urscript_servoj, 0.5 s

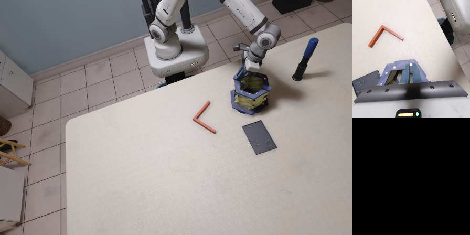R joints -39 30 98 -13 73 152, 455 261 156, -13 -38 -92, -96 29 2, 6. Torso joints 419. Base. Camera 1062 -42 937, -53 -2 -85, 23 96 -17
servoj([-0.6839, 0.5207, 1.7059, -0.2225, 1.2810, 2.6488])
rq_move(241)
set_torso([0.419])
set_base([0.000, 0.000, 0.0000])

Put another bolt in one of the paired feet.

servoj([-0.6827, 0.5235, 1.7045, -0.2210, 1.2832, 2.6456])
rq_move(206)
set_base([0.000, 0.000, 0.0003])
